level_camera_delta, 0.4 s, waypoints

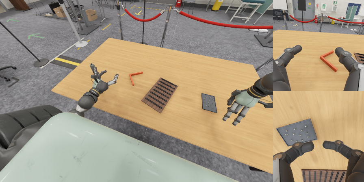R 544 503 235, 0 100 0, -50 0 -86, 16, tips 0 -18 129, 23 103 129, 0 16 130, -23 102 129. L -174 435 443, 39 0 92, 92 0 -39, 72, tips 0 46 145, 23 -103 129, 0 -44 146, -23 -103 129. Base. Head 20 55. Camera 636, 0 82 57, 100 0 0

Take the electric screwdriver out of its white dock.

R500500500500500500501t500500501i500500500m500500501r500500500 L364526489500503500499t500500499i500499500m500500500r500500501 B500500500
